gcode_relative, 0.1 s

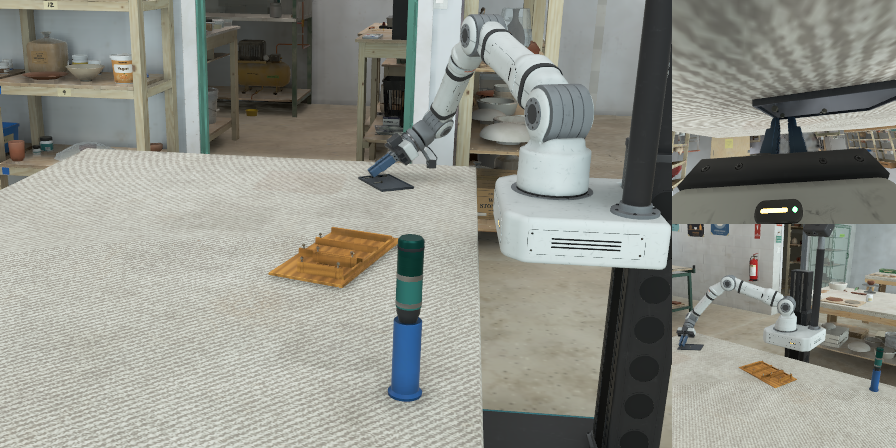R 470 -532 784, 75 32 -58, -39 92 0, 11. Base. Camera 301 1738 1335, 11 -95 -30, -99 -12 1

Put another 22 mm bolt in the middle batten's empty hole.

G91 G1 X0.0 Y0.7 Z-0.5 A-0.4 B0.2 C-0.7 S11.0
